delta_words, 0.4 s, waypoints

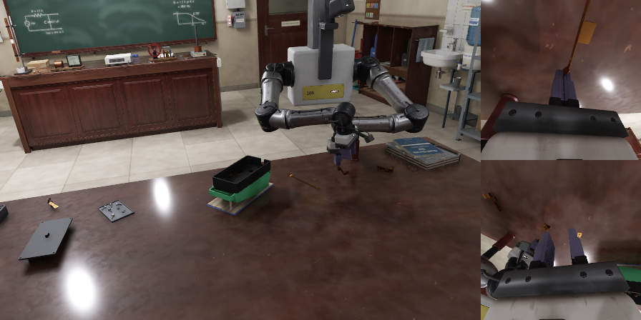R 393 586 1321, 20 97 13, -62 23 -75, 27. L 409 722 1542, -3 100 -2, -100 -3 -3, 0. Base. Camera 779, -2 41 91, 100 6 0

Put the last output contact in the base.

R left 16 up 29 away 27 tipaway 12 cw 10 tipright 14 open 8 L left 1 up 55 near 21 tipnear 2 ccw 7 tipleft 11 B500500500
